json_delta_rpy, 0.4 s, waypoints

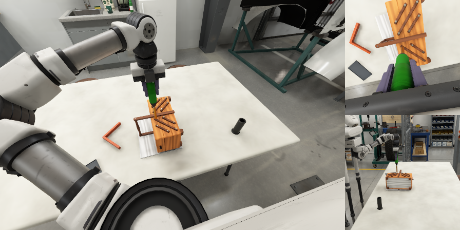R 666 -54 331, 0 -1 -100, -2 -100 1, 33. Base. Head -16 49. Camera 245 -21 669, 63 -18 -76, -27 -96 0

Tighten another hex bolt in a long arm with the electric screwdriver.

{"arm": {"position": {"x": 0.1, "y": 0.1, "z": -3.5}, "rotation": {"roll": 0.3, "pitch": 0.2, "yaw": 0.0}, "grip": 0.21}, "base": {"forward": 0.0, "left": -0.1, "turn_left": 0.0}, "head": {"pan": 0.1, "tilt": 0.0}}
